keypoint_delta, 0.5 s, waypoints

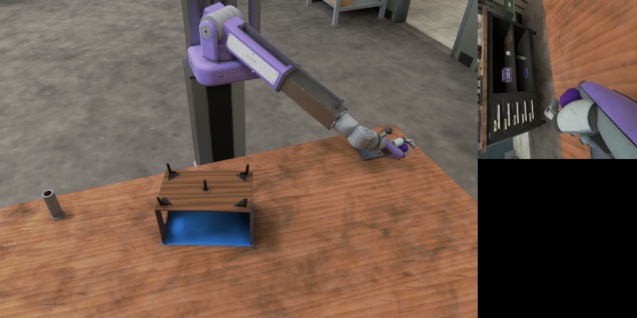R 626 936 1206, 79 -2 61, 42 75 -52, 0, tips 36 66 102, 19 31 73, 6 29 74, -8 26 70, -20 27 70. Base. Camera 1031, -2 64 77, 100 3 0

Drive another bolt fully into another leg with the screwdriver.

R495467505497500502500496500t498505497i500499486m500500499r500503484l503500483
